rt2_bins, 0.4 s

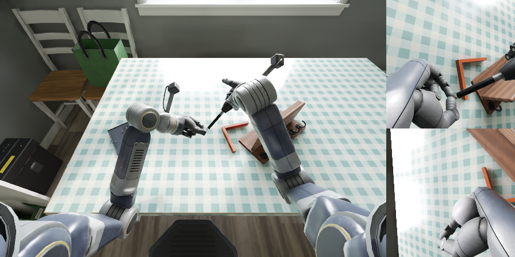R 575 -128 232, 86 44 -25, 12 -65 -75, 0, tips 15 22 124, 21 27 114, 7 42 76, -10 38 74, -22 37 73. L 436 -49 141, -21 -88 -43, -81 -9 58, 0, tips 18 -38 106, 19 -51 108, 7 -44 66, -10 -41 59, -21 -40 54. Base. Head 0 53. Camera 108 0 597, 60 0 -80, 0 -100 0

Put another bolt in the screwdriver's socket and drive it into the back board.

0 128 130 127 128 128 128 255 128 128 128 128 128 128 128 128 128 128 128 128 128 128 128 128 128 128 128 128 128 255 128 128 128 128 128 128 128 128 128 128 128 128 128 128 128 128 128 128 128 128
